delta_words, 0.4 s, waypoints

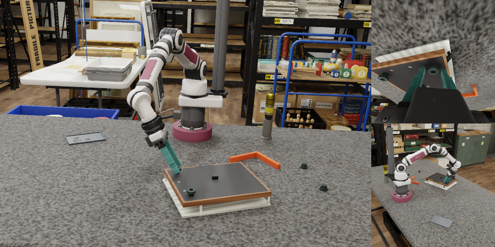R -10 538 1131, 49 87 -2, 7 -2 100, 38. Camera 608, 1 33 94, 100 -4 0

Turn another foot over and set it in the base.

R right 1 up 21 away 1
